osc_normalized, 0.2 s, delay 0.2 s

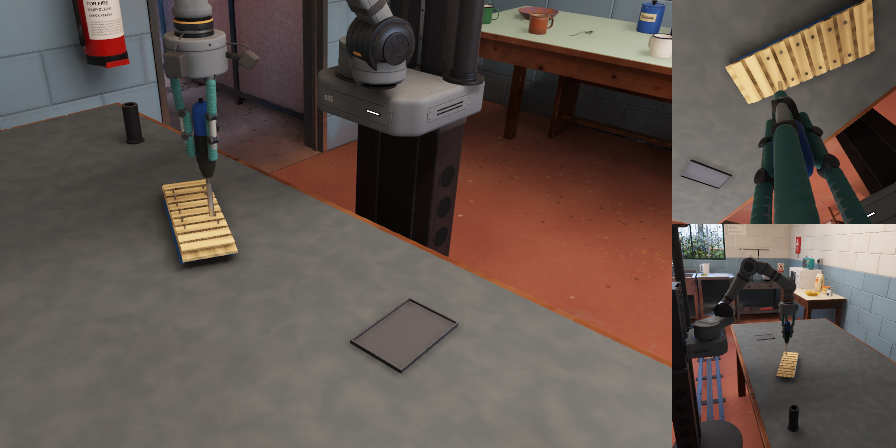R 515 27 186, 0 0 -100, -9 -100 0, 34. Base. Camera 1081 915 612, -62 -61 -49, -71 71 1

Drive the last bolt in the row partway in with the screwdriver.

[-0.007, 0.008, -0.007, 0.000, 0.000, 0.185, 0.68, 0.000, 0.000, 0.000]
